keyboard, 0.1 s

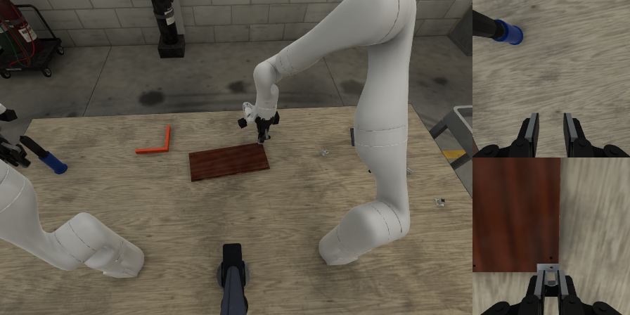R 102 747 589, 0 100 0, -19 0 98, 12. L -623 561 357, 0 100 0, 99 0 -16, 26. Camera 813, 0 84 55, 100 0 0

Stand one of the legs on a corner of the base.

R> a1 f5 x12 L> x1
